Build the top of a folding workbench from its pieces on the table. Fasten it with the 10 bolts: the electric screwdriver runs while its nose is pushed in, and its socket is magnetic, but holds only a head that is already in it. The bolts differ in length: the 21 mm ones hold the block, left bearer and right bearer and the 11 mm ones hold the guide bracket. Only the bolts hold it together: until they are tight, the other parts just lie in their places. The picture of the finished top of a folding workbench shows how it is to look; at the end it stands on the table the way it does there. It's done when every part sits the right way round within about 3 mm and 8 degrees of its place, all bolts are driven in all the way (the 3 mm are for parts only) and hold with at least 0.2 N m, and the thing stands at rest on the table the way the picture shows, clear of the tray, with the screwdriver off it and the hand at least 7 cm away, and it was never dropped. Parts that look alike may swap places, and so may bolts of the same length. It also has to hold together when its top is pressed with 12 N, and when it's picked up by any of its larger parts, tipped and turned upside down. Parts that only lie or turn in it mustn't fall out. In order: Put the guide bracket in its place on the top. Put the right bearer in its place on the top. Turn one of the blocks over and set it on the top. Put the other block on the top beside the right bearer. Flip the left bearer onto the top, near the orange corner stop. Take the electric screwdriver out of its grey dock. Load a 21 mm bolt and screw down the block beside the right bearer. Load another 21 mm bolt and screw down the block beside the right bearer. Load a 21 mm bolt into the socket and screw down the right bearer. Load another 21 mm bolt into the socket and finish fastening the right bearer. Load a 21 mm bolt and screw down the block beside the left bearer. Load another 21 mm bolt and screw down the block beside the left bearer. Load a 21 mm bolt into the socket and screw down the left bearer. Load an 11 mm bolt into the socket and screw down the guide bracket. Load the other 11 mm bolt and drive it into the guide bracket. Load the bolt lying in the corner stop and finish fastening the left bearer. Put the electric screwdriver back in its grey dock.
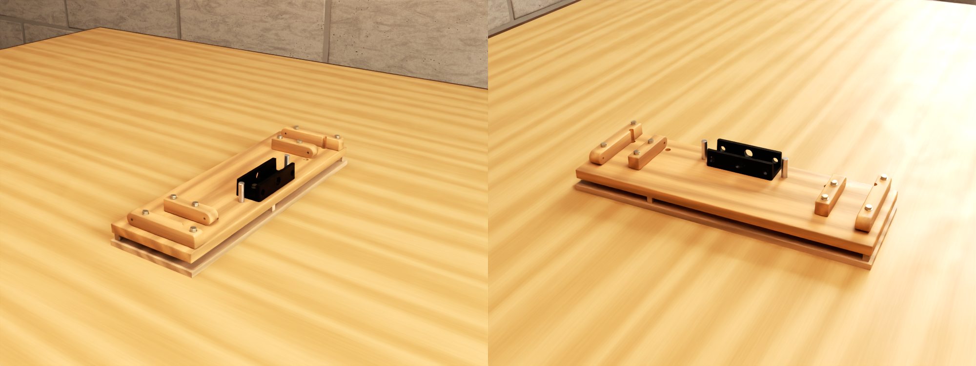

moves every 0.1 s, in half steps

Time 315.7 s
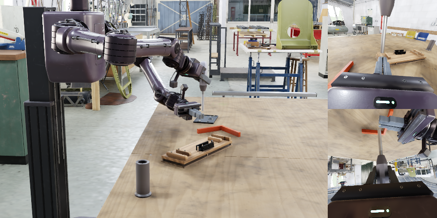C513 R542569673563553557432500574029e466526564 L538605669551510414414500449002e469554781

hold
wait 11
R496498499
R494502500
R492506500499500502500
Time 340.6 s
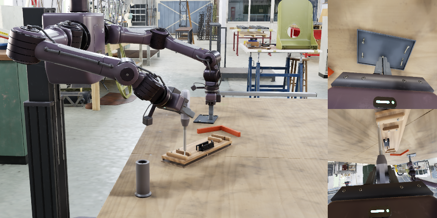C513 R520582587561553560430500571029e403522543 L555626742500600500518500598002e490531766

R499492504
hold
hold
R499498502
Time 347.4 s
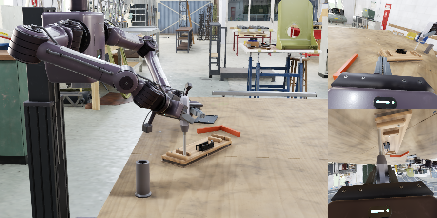C513 R520588587561552560430501571029e405522543 L539606675550514414415490449002e476543780

L491494462505502478500
R494510498 L494494473501500490500e515506479
L494496486
hold
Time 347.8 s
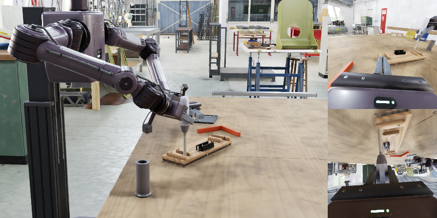C513 R520588587561551560430501571029e405521543 L538605669551510414414500449002e479545776

hold
hold
hold
hold
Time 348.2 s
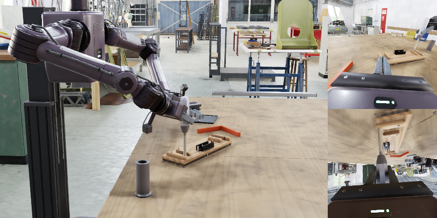C513 R520588587561551560430501571029e405521543 L538605669551510414414500449002e479545776

R496510499
hold
hold
hold
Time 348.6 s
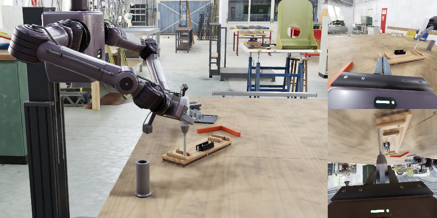C513 R520588587561551560430500571029e405521543 L538605669551510414414500449002e479545776

hold
hold
hold
hold
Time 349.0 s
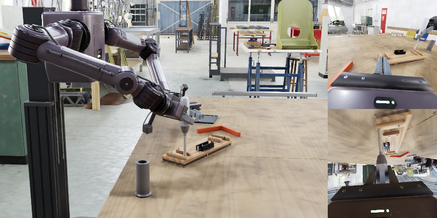C513 R520588587561551560430500571029e405521543 L538605669551510414414500449002e479545776

hold
hold
hold
hold
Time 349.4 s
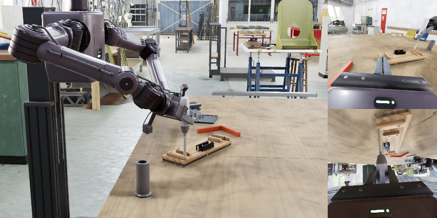C513 R520588587561551560430500571029e405521543 L538605669551510414414500449002e479545776

hold
R496508499
hold
hold
hold
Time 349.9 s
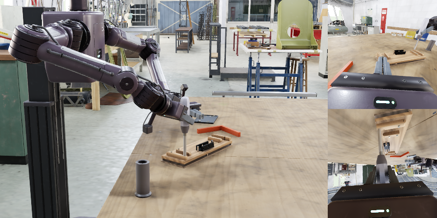C513 R520588587561552560430500571029e405521543 L538605669551510414414500449002e479545776

hold
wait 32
R499504502496500505500
R506498508493500508500
R512502514486500512500
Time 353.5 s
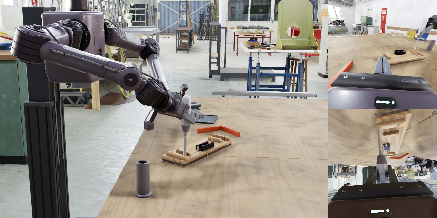C513 R521588588558557558429500571029e407522543 L538605669551510414414500449002e479545776

R515506519481500515500
R516508522479502514500
R516512524476502516500
R516512524476500516500
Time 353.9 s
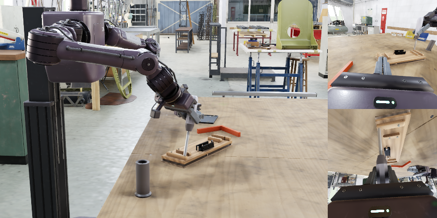C513 R525590593549574546430503571029e417523543 L538605669551510414414500449002e479545776

R514510521481500515500
R510496514489500507500
R505480512
R506464523
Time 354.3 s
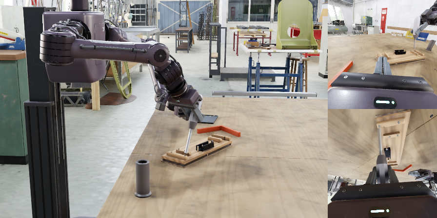C513 R527588596545579541429504571029e425523544 L538605669551510414414500449002e479545776

R509454540501500498500
R512456564503500497500e534490506
R513462581506500494500
R512466590509502492500
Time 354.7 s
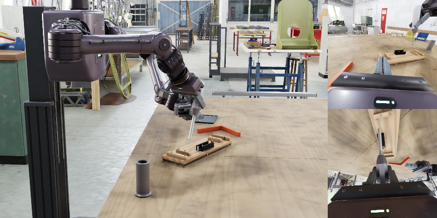C513 R530580608548577543430504571029e430522545 L538605669551510414414500449002e479544776

R510468591511502491500
R510466591512502489500e538500512
R510470591512502489500
R511472593514500490500
